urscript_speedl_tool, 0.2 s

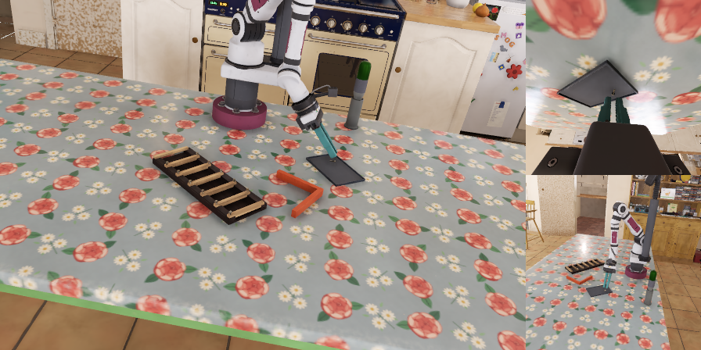R 268 610 1180, 61 78 -15, 25 -1 97, 8. Camera 644, 6 51 86, 99 -12 0

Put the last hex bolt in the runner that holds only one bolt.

speedl(in_tool([0.005, -0.007, 0.000, -0.46, -0.45, -0.49]), a=5)
rq_move(213)
